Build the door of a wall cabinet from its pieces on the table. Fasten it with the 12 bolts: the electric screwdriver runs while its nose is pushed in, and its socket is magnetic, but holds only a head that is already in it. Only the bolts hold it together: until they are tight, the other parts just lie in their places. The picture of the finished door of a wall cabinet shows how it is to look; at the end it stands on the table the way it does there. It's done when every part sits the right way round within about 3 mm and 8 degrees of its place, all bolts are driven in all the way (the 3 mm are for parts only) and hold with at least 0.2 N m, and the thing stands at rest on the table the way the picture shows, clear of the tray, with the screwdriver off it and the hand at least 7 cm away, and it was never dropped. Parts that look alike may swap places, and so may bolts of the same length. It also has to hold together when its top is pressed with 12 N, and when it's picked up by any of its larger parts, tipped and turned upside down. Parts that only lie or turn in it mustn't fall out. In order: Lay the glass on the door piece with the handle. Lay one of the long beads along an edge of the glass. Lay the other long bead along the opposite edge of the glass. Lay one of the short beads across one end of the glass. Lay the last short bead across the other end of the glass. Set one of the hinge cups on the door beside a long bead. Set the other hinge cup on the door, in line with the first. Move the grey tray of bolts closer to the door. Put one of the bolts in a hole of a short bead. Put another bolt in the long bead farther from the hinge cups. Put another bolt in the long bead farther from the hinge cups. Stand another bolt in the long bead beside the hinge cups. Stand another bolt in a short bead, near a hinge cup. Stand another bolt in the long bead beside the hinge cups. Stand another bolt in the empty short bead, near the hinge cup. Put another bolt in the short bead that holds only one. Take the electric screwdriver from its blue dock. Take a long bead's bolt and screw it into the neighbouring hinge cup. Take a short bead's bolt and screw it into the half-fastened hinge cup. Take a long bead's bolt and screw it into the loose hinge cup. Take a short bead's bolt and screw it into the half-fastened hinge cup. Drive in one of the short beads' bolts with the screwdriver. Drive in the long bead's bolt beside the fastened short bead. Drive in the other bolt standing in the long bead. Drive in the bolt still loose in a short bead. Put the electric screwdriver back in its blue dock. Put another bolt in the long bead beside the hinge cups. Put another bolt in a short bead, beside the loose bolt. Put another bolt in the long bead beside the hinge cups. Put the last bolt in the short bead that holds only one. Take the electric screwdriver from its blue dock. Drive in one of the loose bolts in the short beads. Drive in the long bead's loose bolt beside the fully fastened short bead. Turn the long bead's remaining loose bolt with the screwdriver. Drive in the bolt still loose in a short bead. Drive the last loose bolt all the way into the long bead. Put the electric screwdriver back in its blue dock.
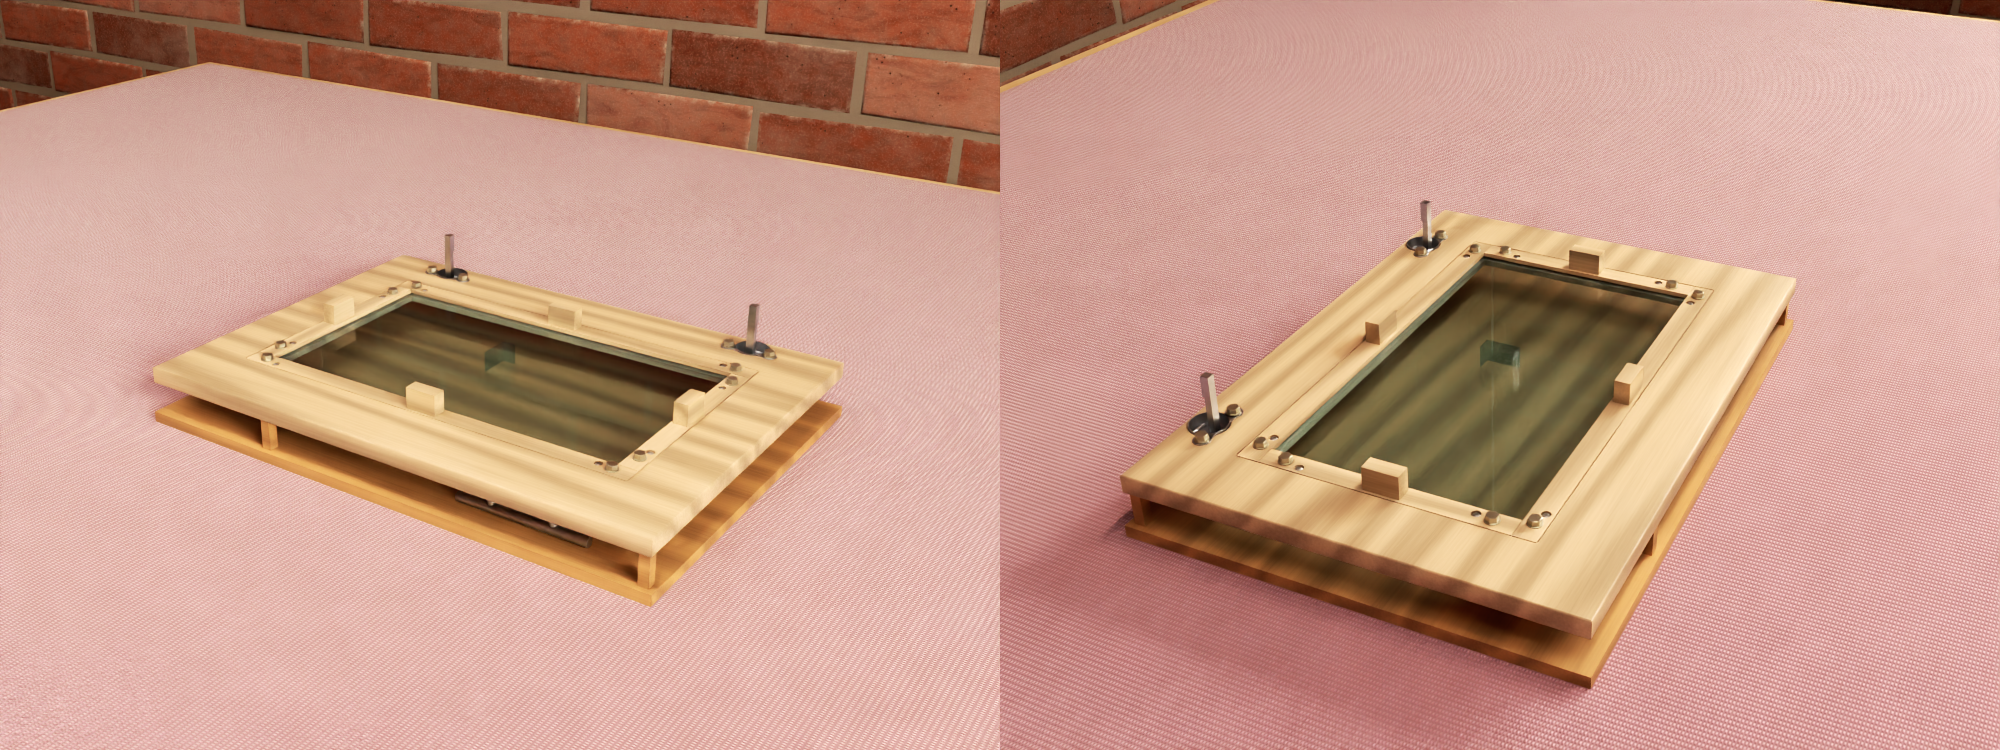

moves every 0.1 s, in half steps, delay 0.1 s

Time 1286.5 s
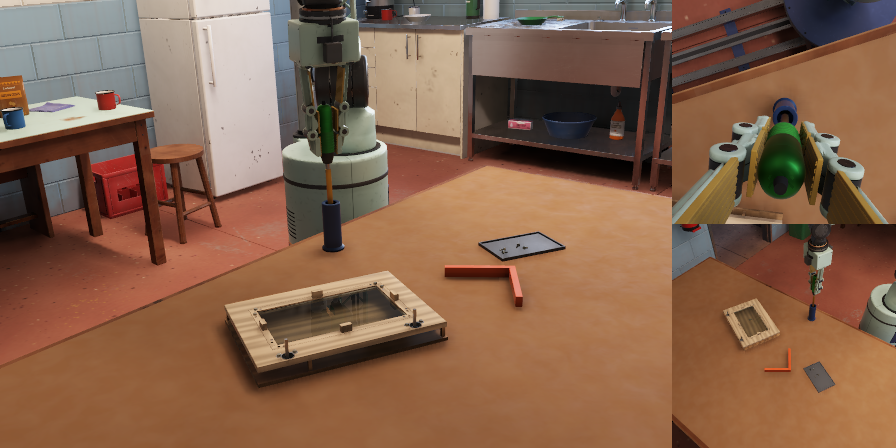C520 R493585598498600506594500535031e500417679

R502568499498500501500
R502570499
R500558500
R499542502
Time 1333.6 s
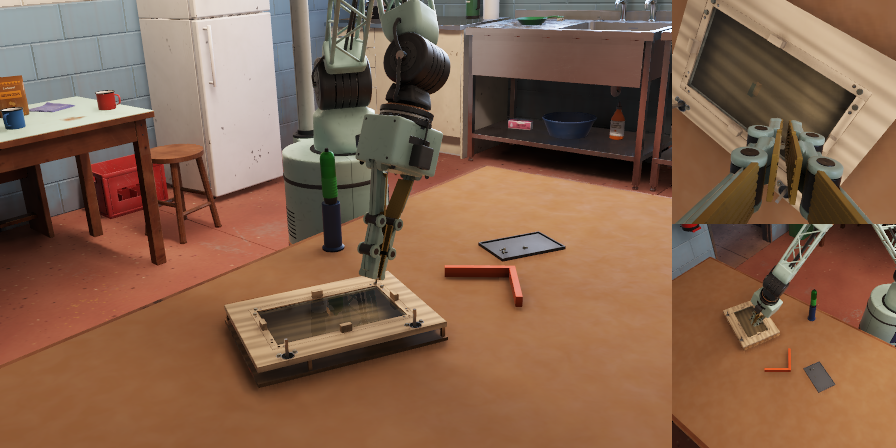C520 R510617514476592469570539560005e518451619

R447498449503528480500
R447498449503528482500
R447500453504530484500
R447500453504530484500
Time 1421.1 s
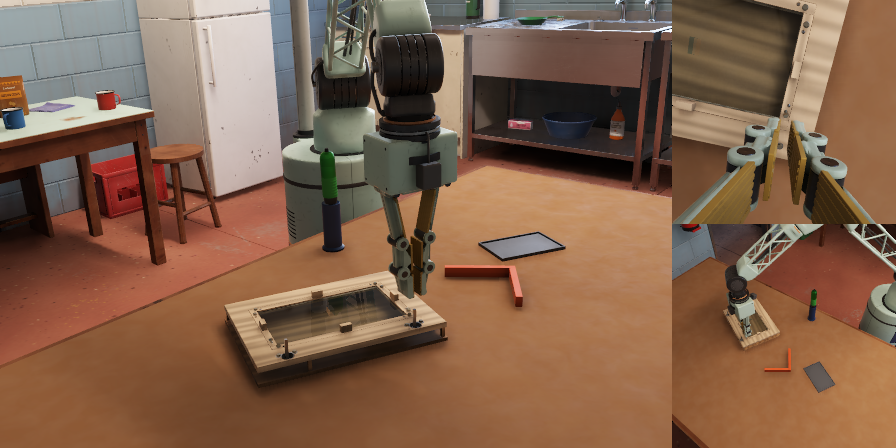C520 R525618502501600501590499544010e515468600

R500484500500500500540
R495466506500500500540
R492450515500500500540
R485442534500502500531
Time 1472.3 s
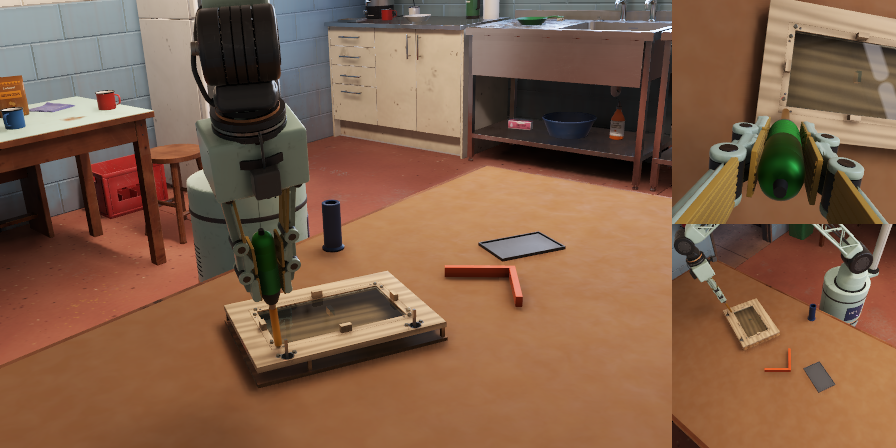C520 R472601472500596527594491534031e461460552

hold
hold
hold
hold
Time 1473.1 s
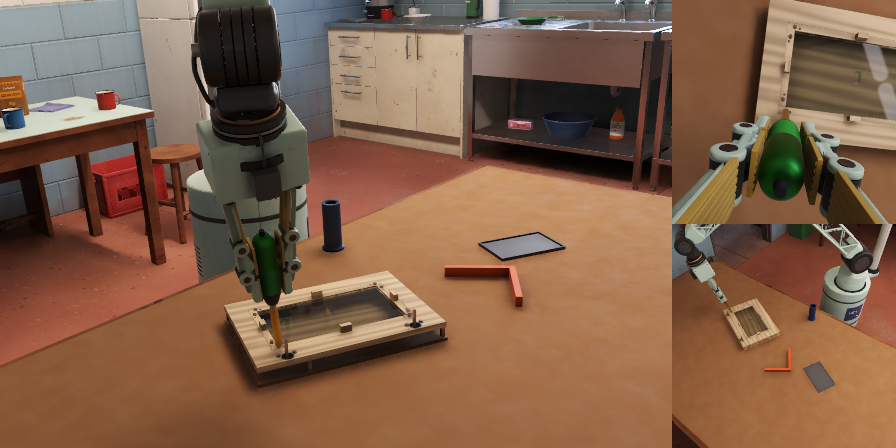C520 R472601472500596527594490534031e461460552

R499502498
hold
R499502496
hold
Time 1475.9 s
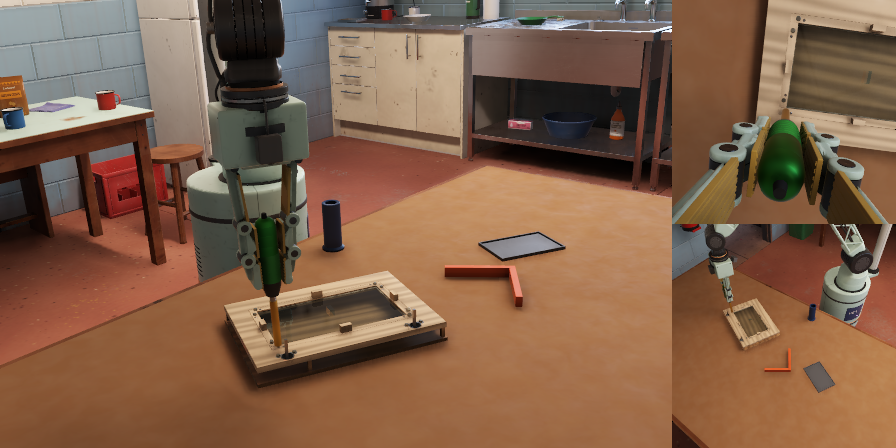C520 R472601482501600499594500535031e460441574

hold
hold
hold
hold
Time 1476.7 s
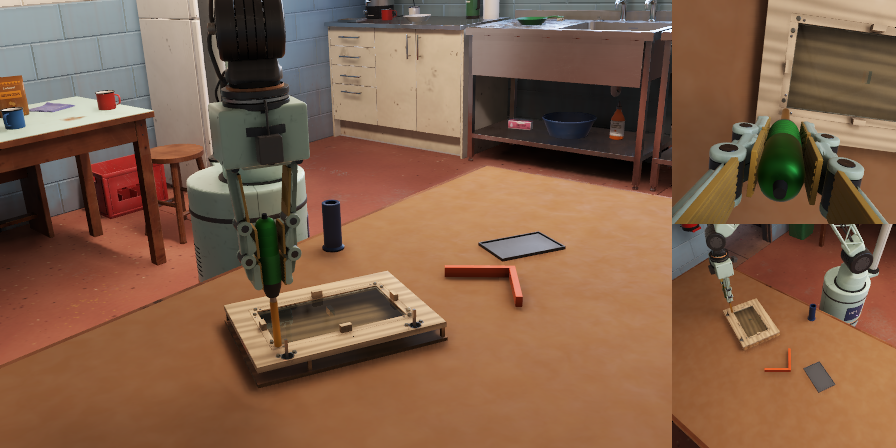C520 R472601482500600499594500535031e460441574

hold
R502508499
R502508499
hold
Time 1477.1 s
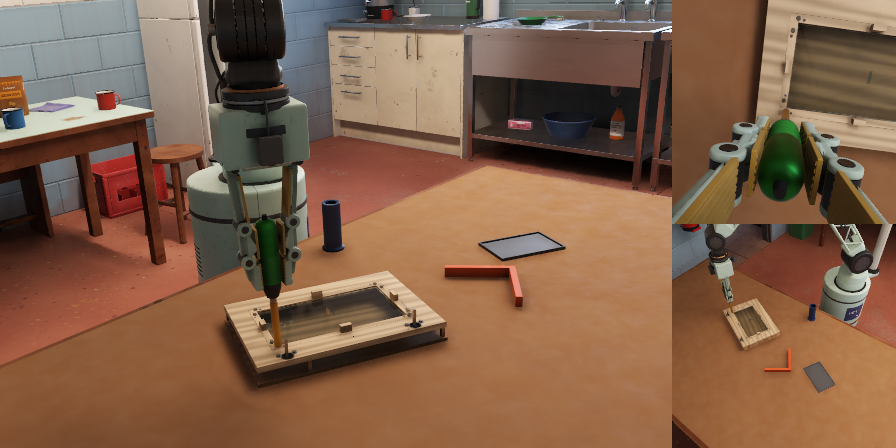C520 R472601482500600500594500535031e460442573

R501510502
hold
hold
hold
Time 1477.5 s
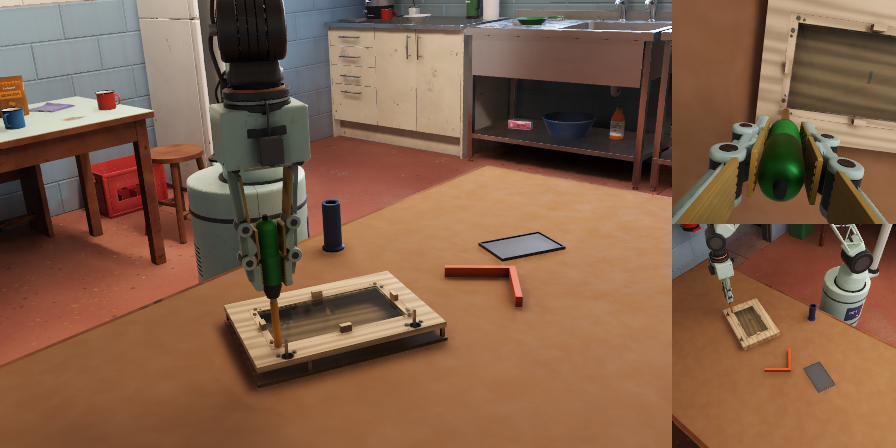C520 R472601482500600499594500535031e460441574

hold
R501510502
hold
R500510500
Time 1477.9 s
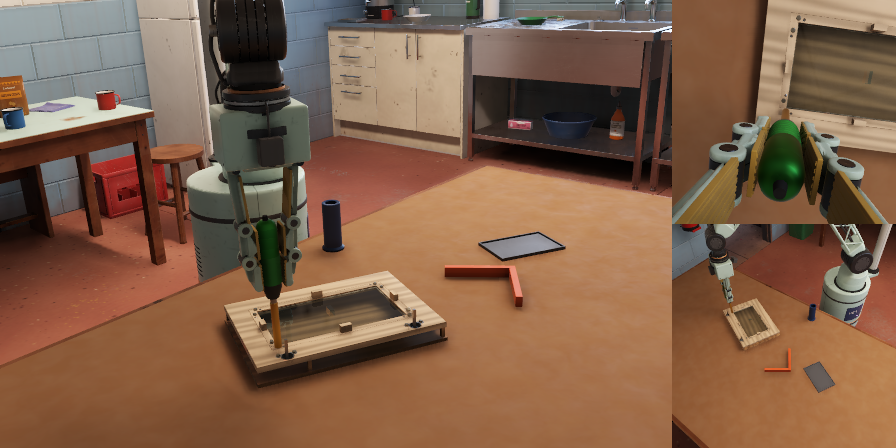C520 R472602482500600499594500535031e460441574

hold
hold
hold
hold
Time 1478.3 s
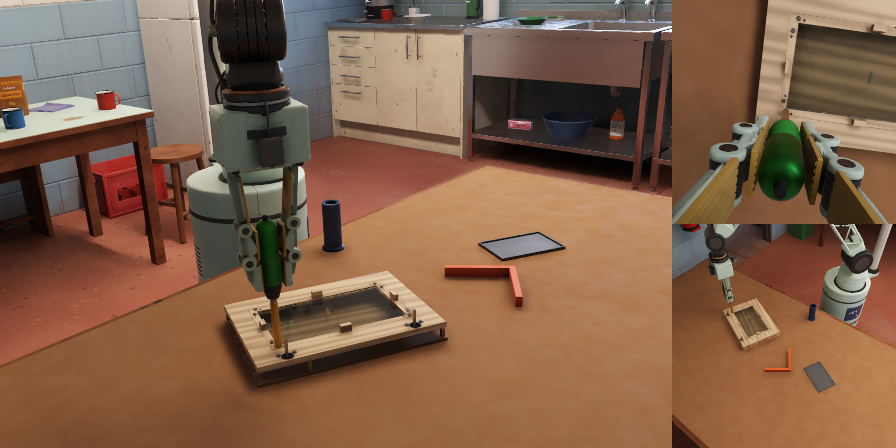C520 R472602482500600499594500535031e460442573

hold
hold
hold
hold
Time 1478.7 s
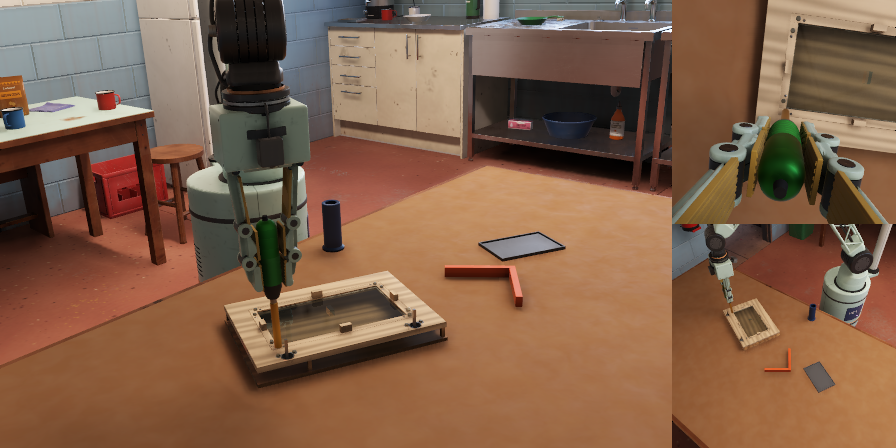C520 R472602482500600499594500535031e460442573

R500508500
R500502500
R500496500
R500496500
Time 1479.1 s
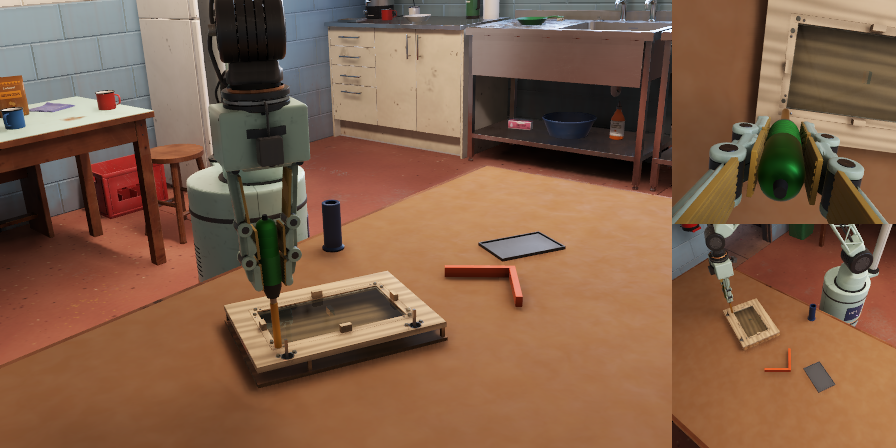C520 R472601482500600499594500535031e460441574

R500498500
R502498501
R502498501
R502496499
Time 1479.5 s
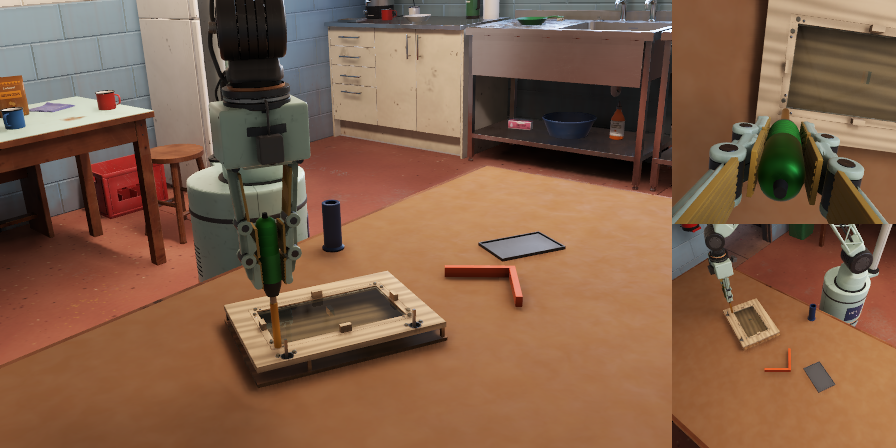C520 R472601482499600499594501535031e460441574

hold
R498494501
hold
hold
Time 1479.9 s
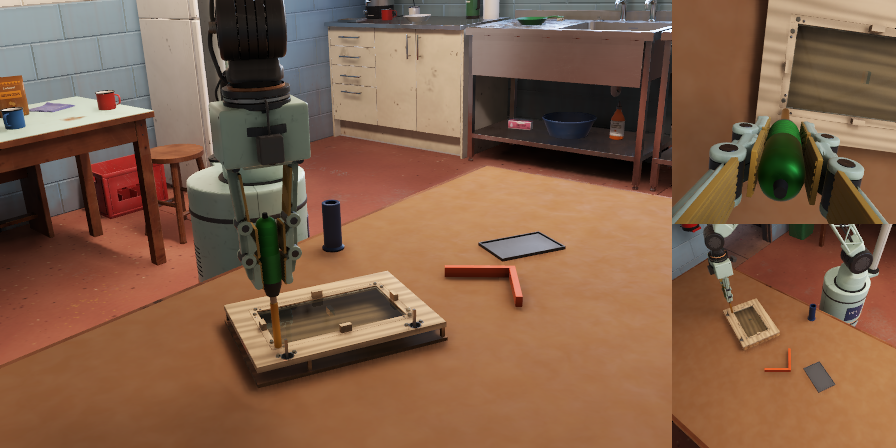C520 R472600482500600500594500535031e460441574

R500494500
hold
hold
hold
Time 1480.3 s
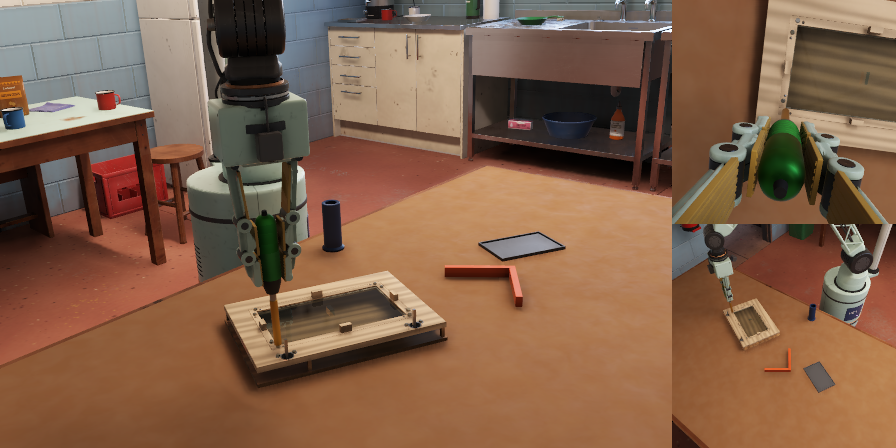C520 R472600482500600500594500535031e460441574

hold
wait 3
R500494500
R504486501
R515474502502500499500
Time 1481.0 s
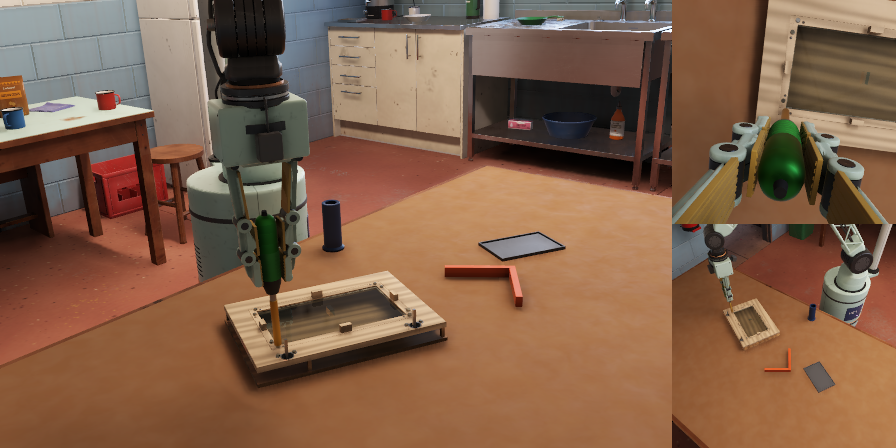C520 R472600482500600500594500535031e460441574

R535466504506500500500
R560462507510500499500
R581468507512500497500
R591478511513500496500
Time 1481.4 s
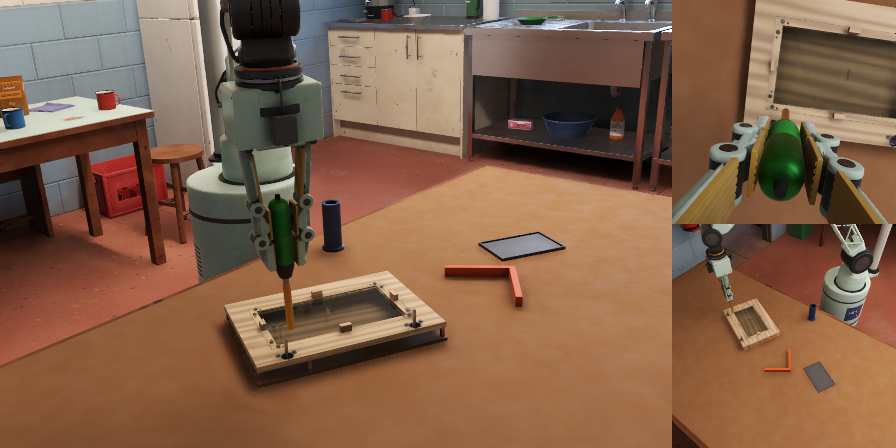C520 R479593483500600504594498535031e463440576

R593490510515500496500
R595496510515500494500
R597502511517500493500
R599508511517500493500
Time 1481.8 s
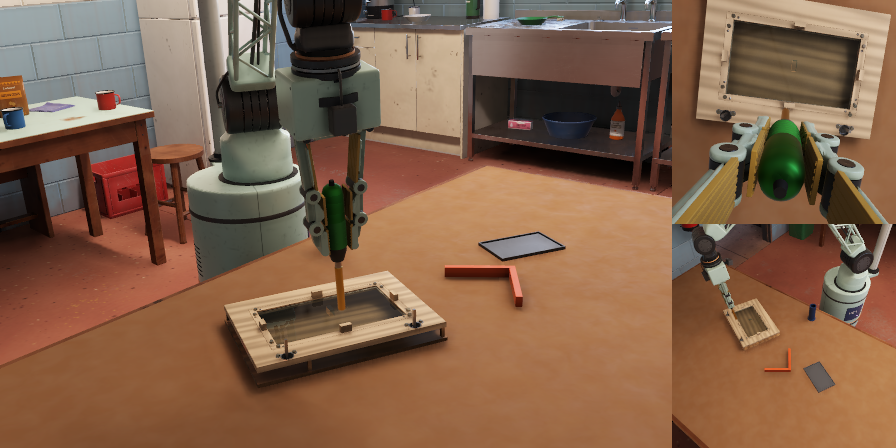C520 R502590485502599515593493535031e475446570

R595520512515500494500
R584530515512502492500
R565532514508502493500
R538526510507500494500
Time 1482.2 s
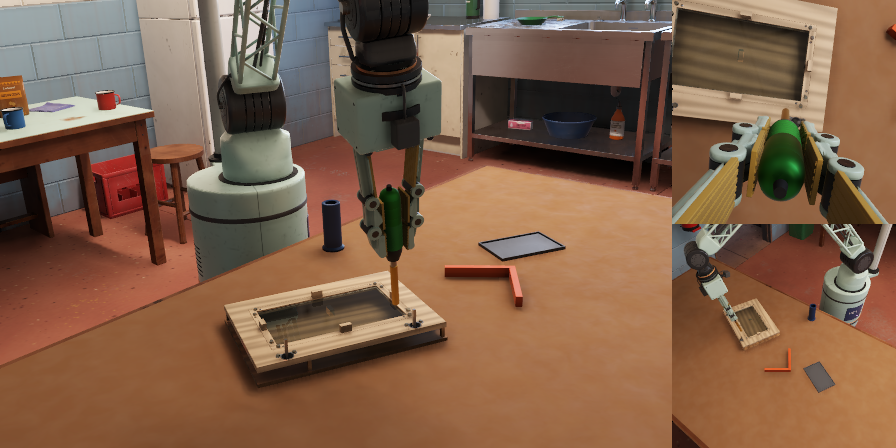C520 R519594488504597524593488534031e482452565

R518514505
R504506501
hold
hold
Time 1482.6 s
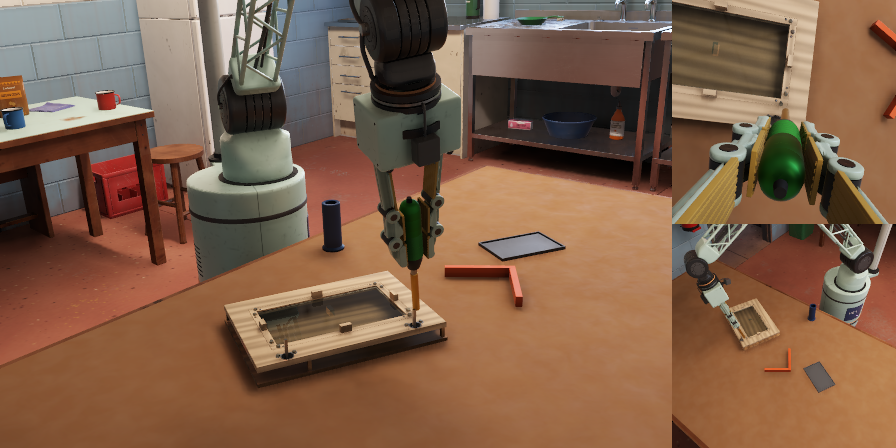C520 R524598489506596527593485534031e485455563

hold
R500500500
hold
hold
hold
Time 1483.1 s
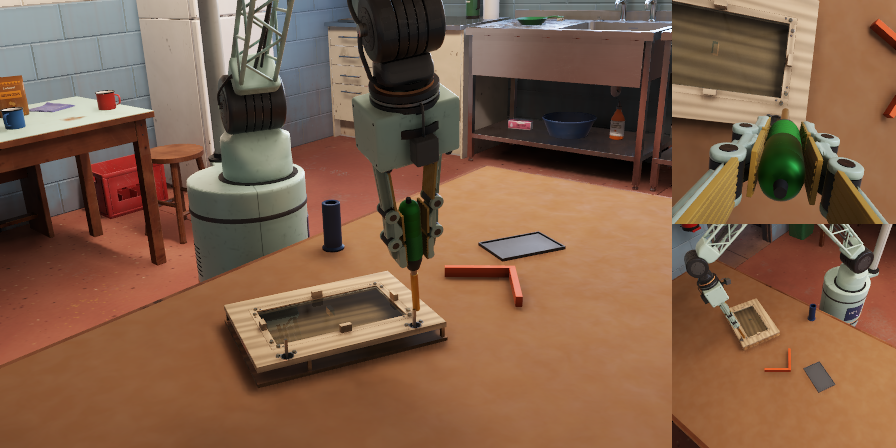C520 R524598489507596527593484534031e485455563

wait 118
R501498502499500502500
R504498507498500507500
R508500512498498513500
R510502514495498518500
R510504512495498518500
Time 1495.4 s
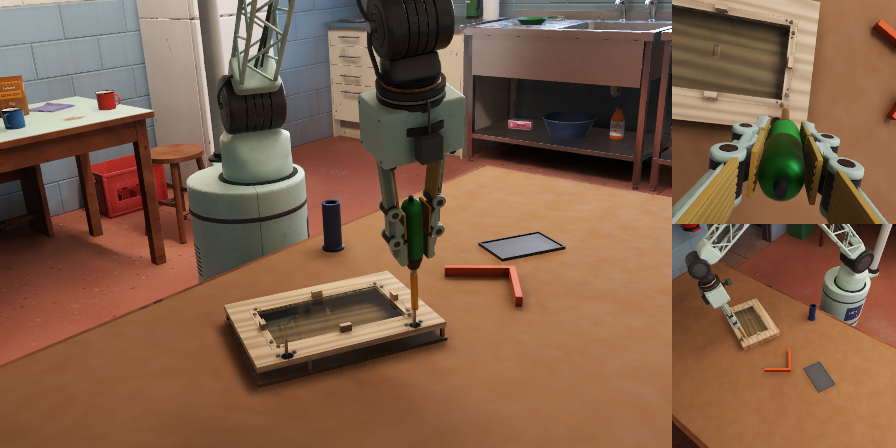C520 R525598491500597525593491534031e489454565

R508502512496498514500
R505504509498498509500
R502504506
R501506502
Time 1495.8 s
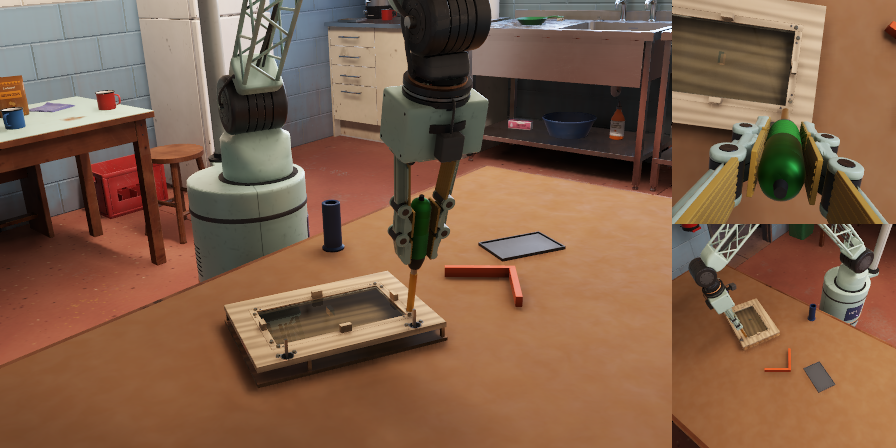C520 R527599493492597523594500535031e493454567

R499504502
R499504502
R498502501
hold
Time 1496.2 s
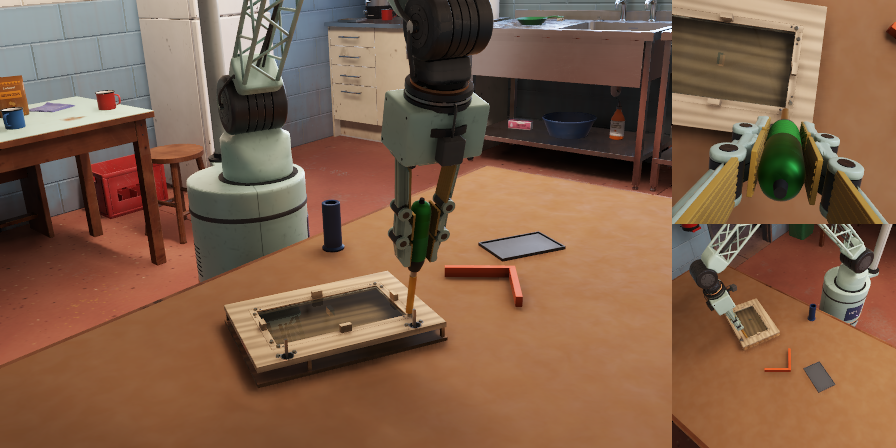C520 R527600493492597523593500536031e493455566

R500502500
hold
hold
hold
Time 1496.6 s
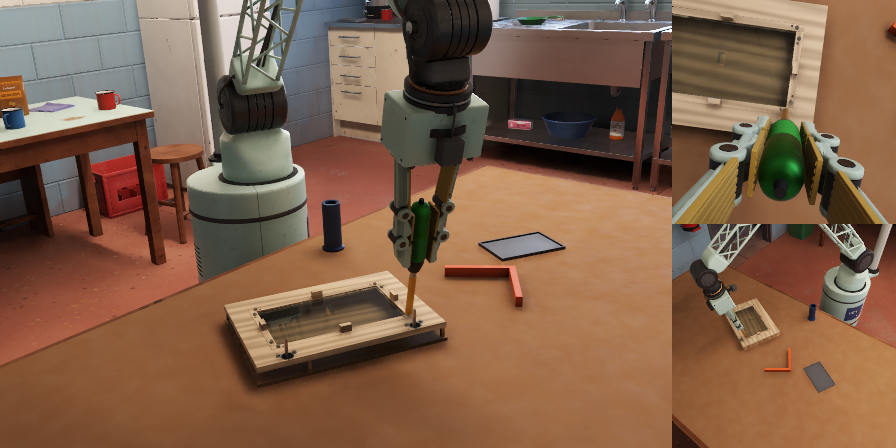C520 R527600493491597523593500536031e493455566

hold
hold
hold
R501502498
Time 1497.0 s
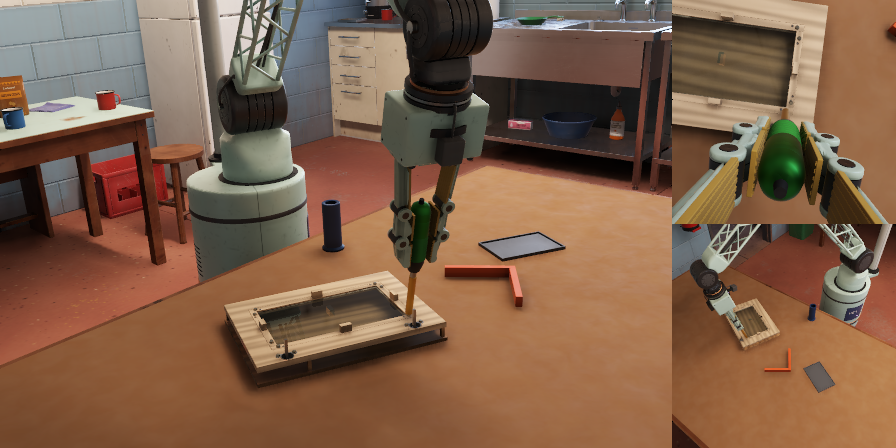C520 R527600493491597522593500536031e493455566

hold
R503502497
R503502497
R499502498
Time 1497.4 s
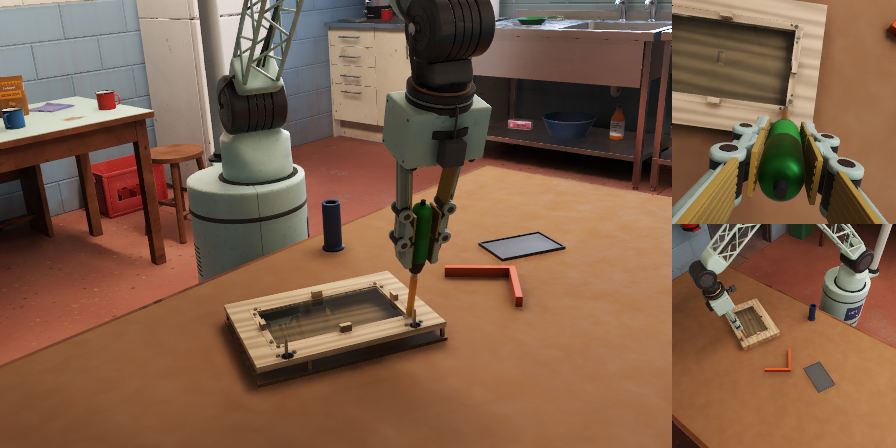C520 R527601493491597523593500536031e493456565

R497502503
R498500507
R498500507
hold
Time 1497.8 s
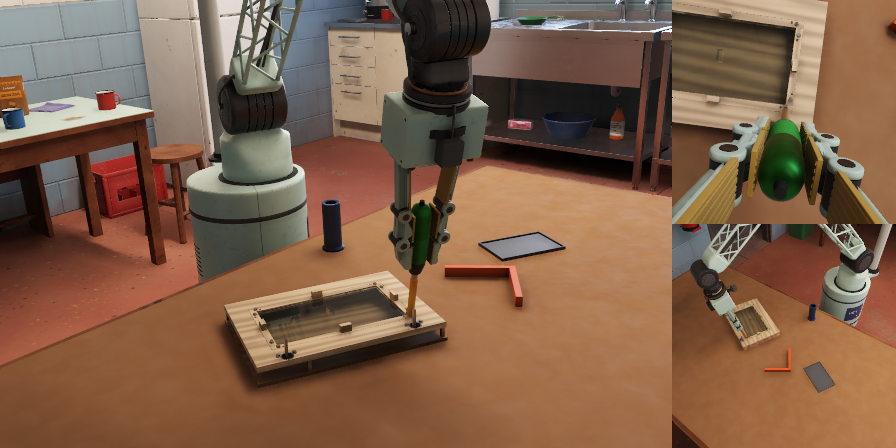C520 R527601493492597521594500535031e493455566

hold
hold
hold
hold
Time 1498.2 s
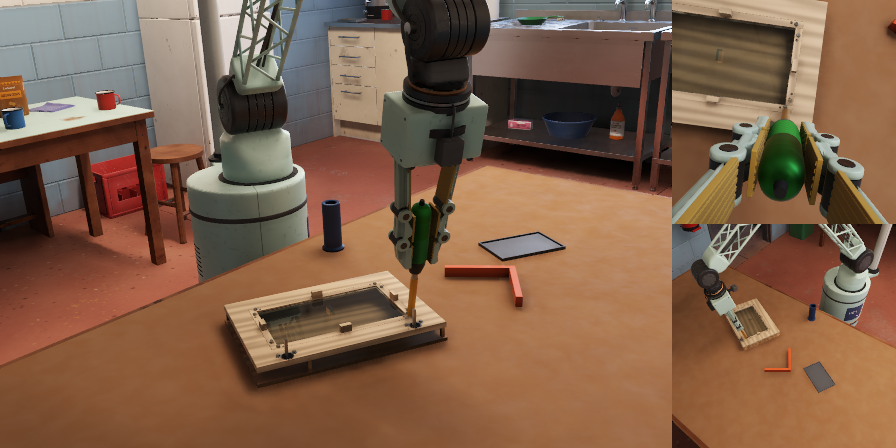C520 R527601493492597521594499535031e493454567

hold
R498500507498500501500
R495500512494500500500
R491498519489500497500
R488498524486500496500
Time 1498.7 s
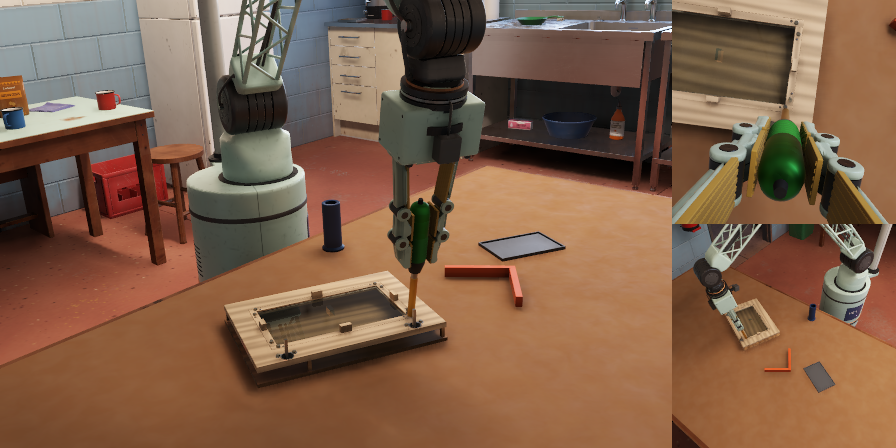C520 R526601494493598518594500535031e492452569

R487498527482500495500
R489494526481500493500
R491496519486500496500
R494496514491500496500
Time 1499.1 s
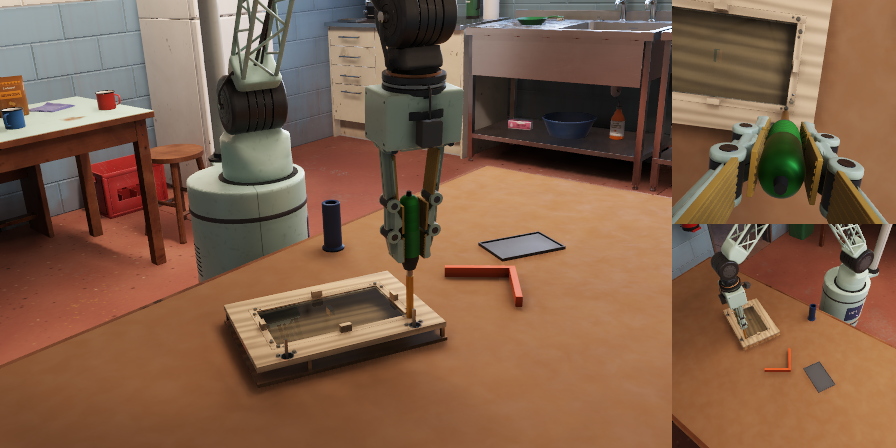C520 R524601499498600504594500535031e487442581

hold
hold
hold
R501500502
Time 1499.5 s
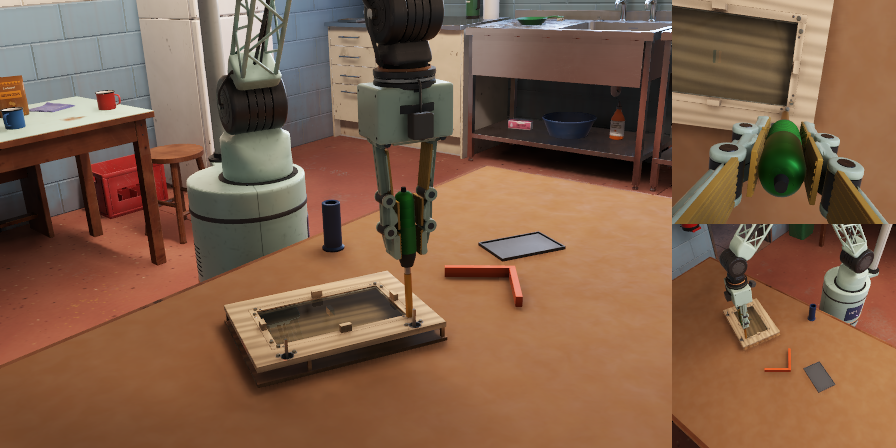C520 R523600501500600499594500535031e486439585

hold
hold
hold
hold
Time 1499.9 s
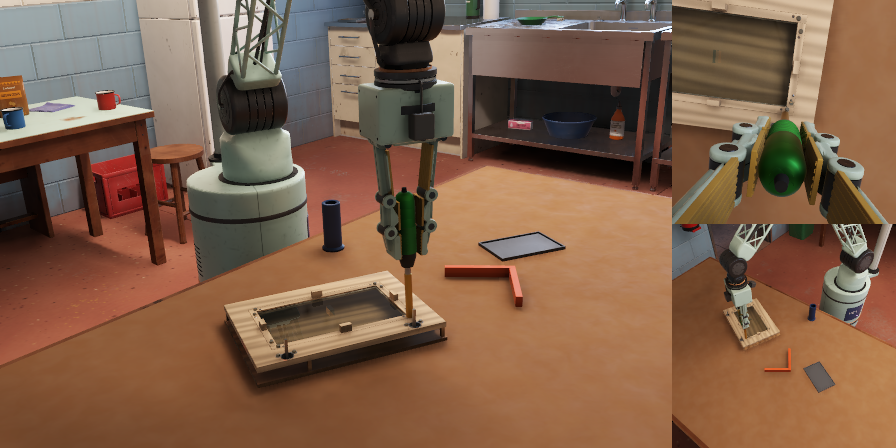C520 R524600501500600499594500535031e486439585

hold
hold
R501502502
R501504502
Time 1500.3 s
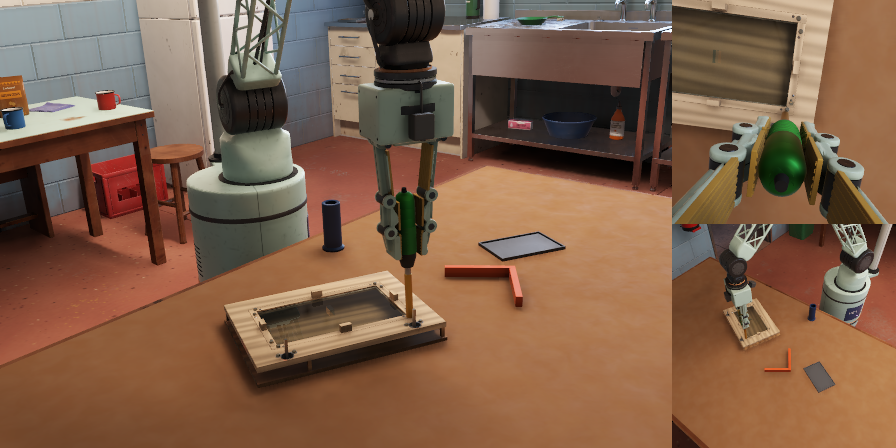C520 R524601501500600499594500535031e486439585

R501504502
hold
R501504502
hold
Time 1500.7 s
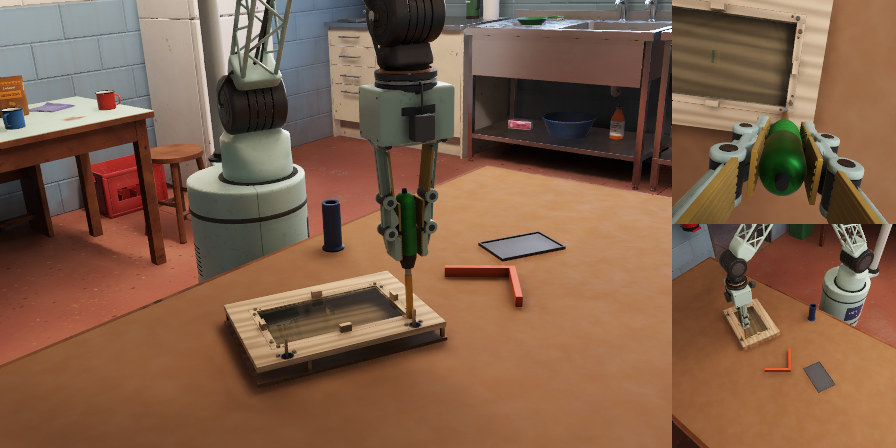C520 R524601501500600499594500535031e486439584

R501506502
hold
R499504502
hold
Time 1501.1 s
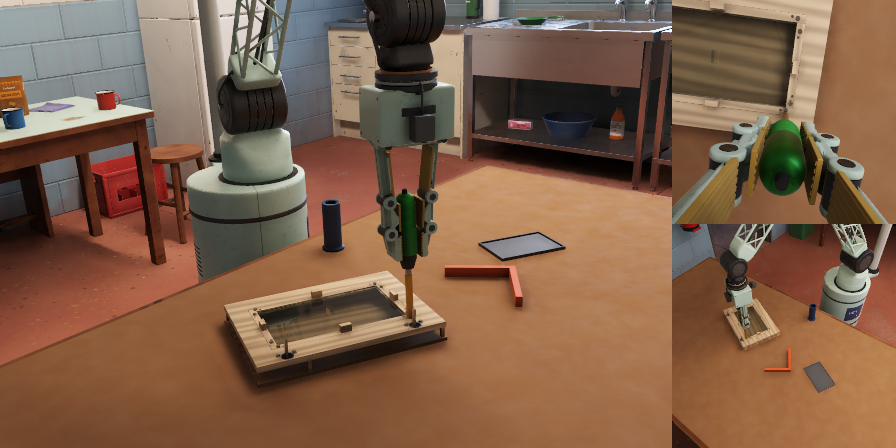C520 R524601501500600499594501535031e486439585

R500504500
R500506500
hold
R499506502
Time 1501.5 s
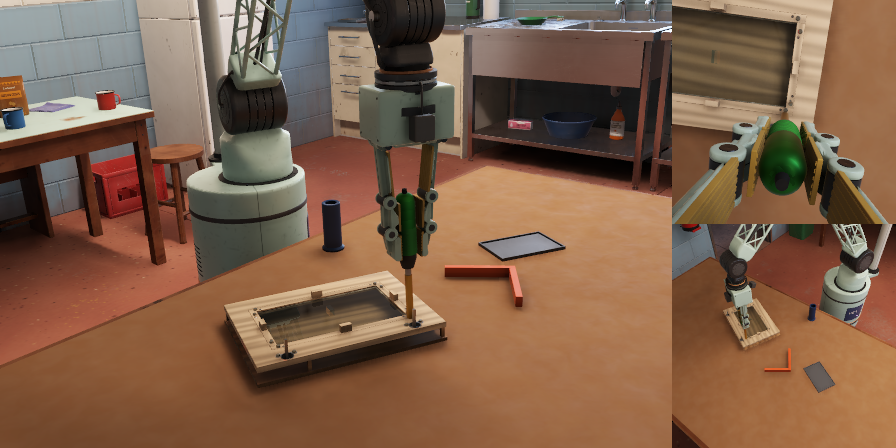C520 R524601501500600499594500535031e486439584

R499506502
hold
hold
hold
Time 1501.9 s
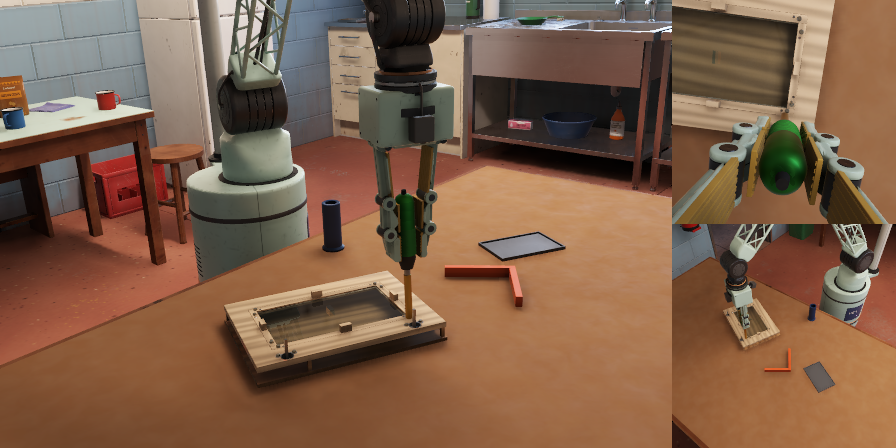C520 R523601501500600499594501535031e486439584

R502506501
hold
hold
R502506499
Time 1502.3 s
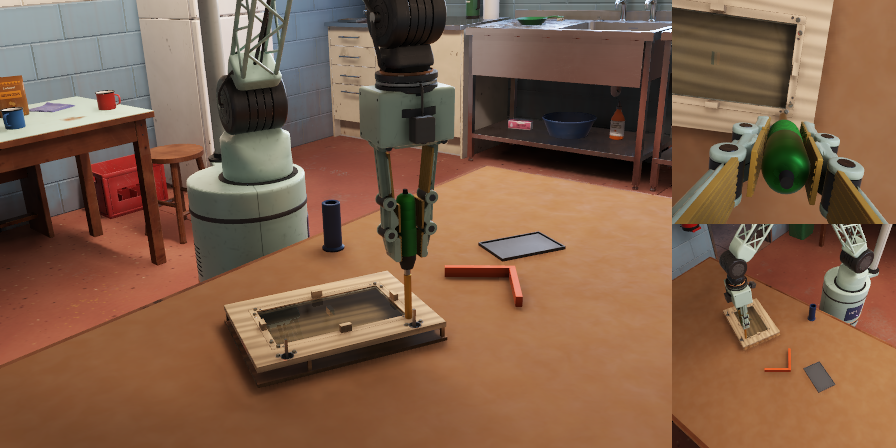C520 R524601502499600500594501535031e486440584

hold
R499506498
hold
R502508499
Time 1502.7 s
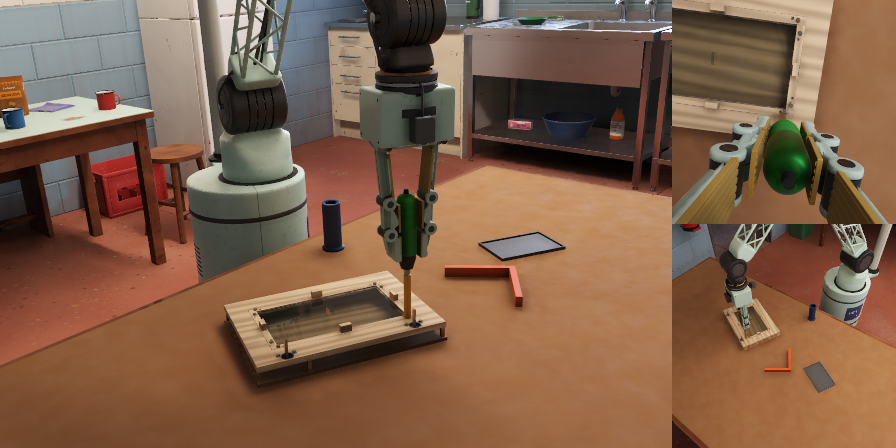C520 R523602502499600500594501535031e486440584

hold
hold
hold
hold
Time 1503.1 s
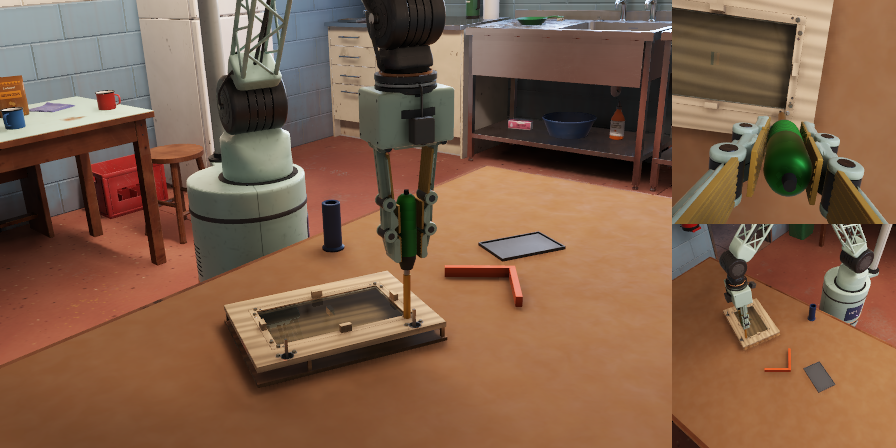C520 R524602502500600500594500535031e486440584

hold
hold
hold
hold
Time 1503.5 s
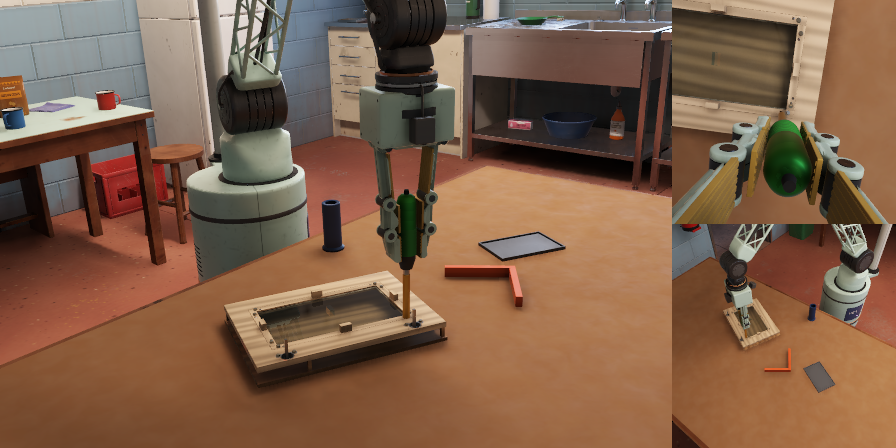C520 R524602502500600499594501535031e486440584

hold
hold
hold
hold
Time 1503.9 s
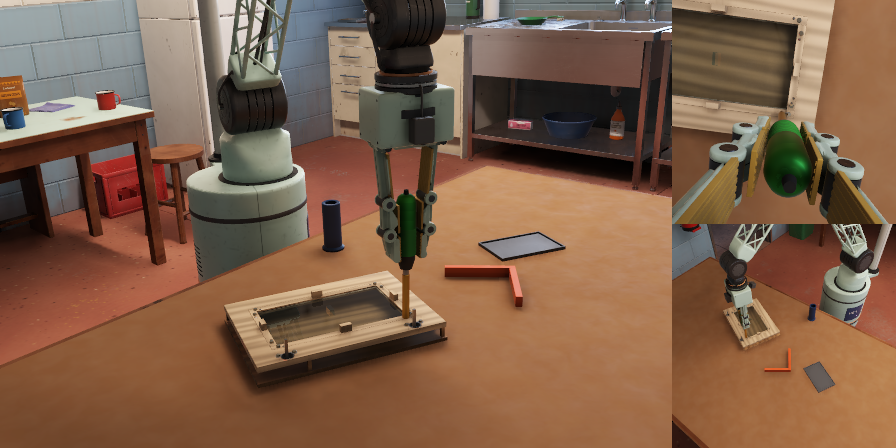C520 R523602501499600499594501535031e486440584

hold
hold
hold
hold
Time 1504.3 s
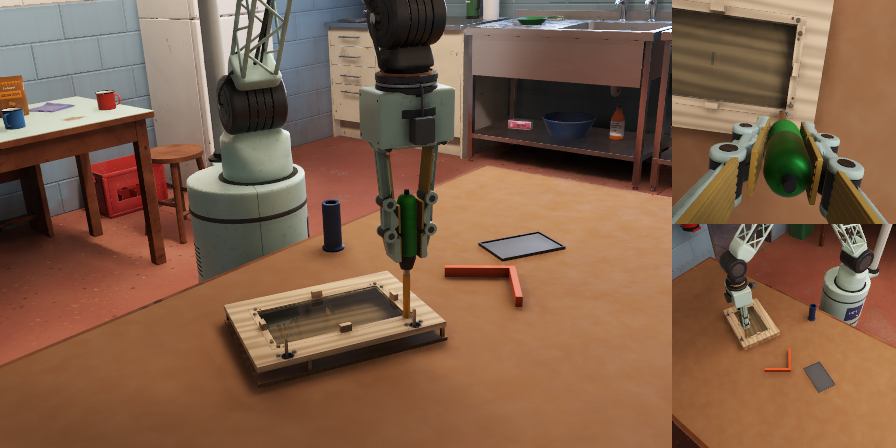C520 R523602502499600500594501535031e486440584

hold
hold
hold
hold
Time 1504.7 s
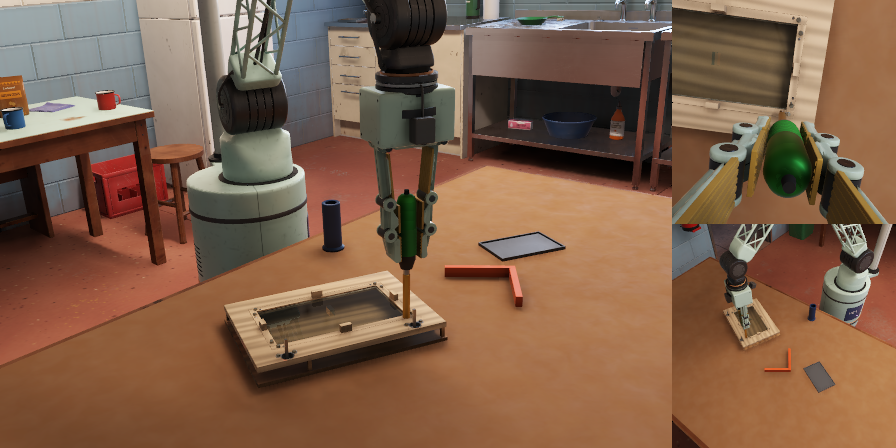C520 R523602502499600499594501535031e487440584

hold
R500506500
hold
hold
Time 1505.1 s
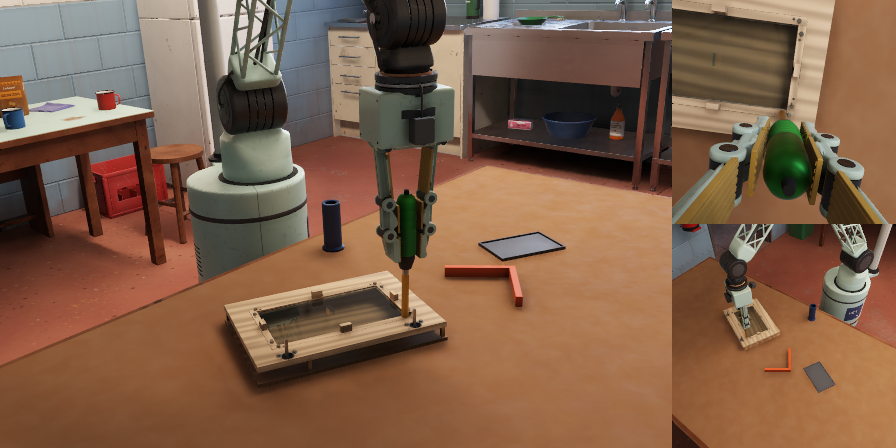C520 R523602502499600500594501535031e486440584

R500502500
R501498504
R502498501
hold
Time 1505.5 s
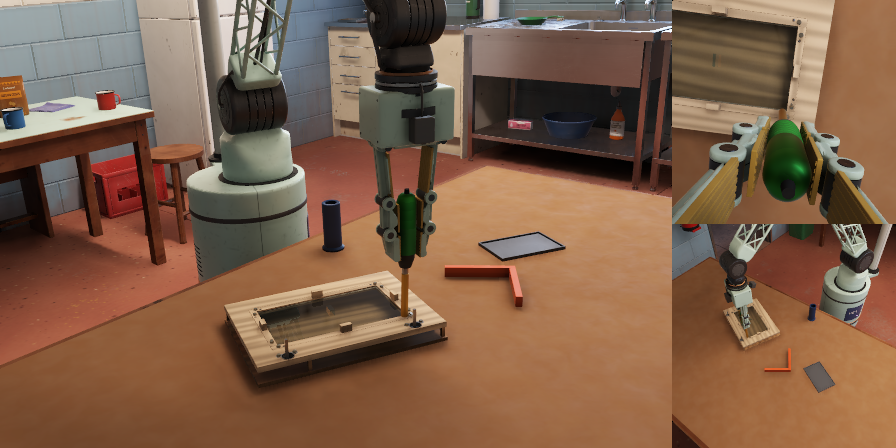C520 R523601502499600500594501535031e486440584

R501500498
R503502497
R503502495
R501500496
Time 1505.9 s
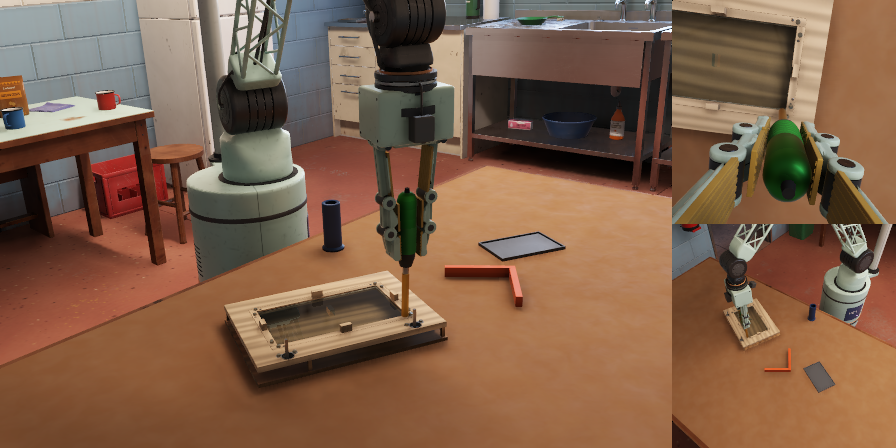C520 R524601502500600500594500535031e486440584

R499500498
R498500501
hold
R498500501
